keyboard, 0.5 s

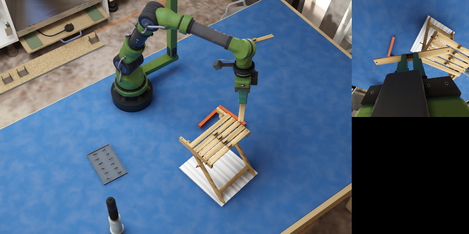R 232 1339 1047, 9 99 -10, -17 -8 -98, 17. Camera 1605, 0 81 59, 100 0 0

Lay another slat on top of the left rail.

> a96 f3 s59 i5 e27 j1 x17
